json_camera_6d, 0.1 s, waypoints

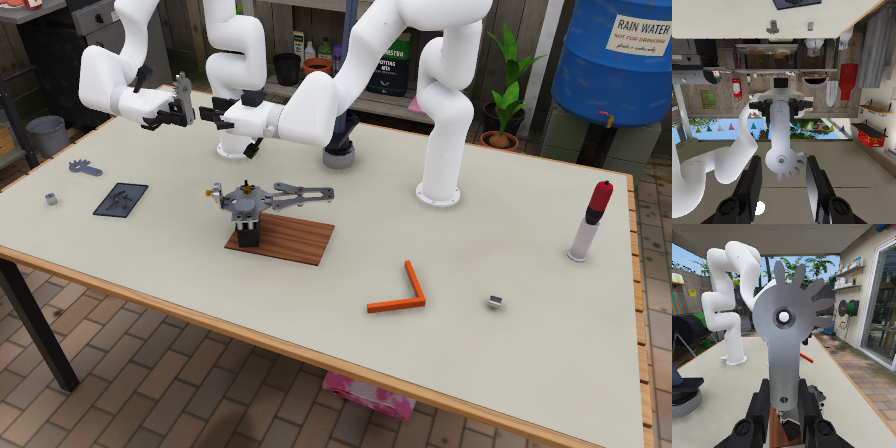R -372 -261 1242, 93 26 -26, -37 61 -70, 27. L -276 -263 1184, -93 -23 28, -37 59 -72, 44. Camera 881, 0 -77 -64
{"right": {"position": [-0.372, -0.261, 1.242], "rotation": [0.028, -0.751, -0.660, -0.370, 0.605, -0.705], "gripper": 0.027}, "left": {"position": [-0.276, -0.263, 1.184], "rotation": [0.000, 0.774, 0.633, -0.367, 0.589, -0.720], "gripper": 0.044}}

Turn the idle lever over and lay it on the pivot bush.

{"right": {"position": [-0.366, -0.259, 1.231], "rotation": [0.002, -0.774, -0.633, -0.369, 0.588, -0.720], "gripper": 0.000}, "left": {"position": [-0.276, -0.262, 1.184], "rotation": [0.004, 0.773, 0.634, -0.371, 0.590, -0.717], "gripper": 0.044}}
